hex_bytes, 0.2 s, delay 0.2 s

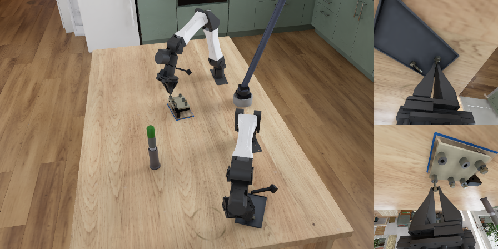R -122 985 1600, -28 91 -31, 71 -2 -70, 13. L 185 1049 826, 0 100 0, 20 0 -98, 4. Camera 1064, -2 60 80, 100 4 0

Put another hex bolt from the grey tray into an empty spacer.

8247FE83B800800800DCF800800800800800800FFD
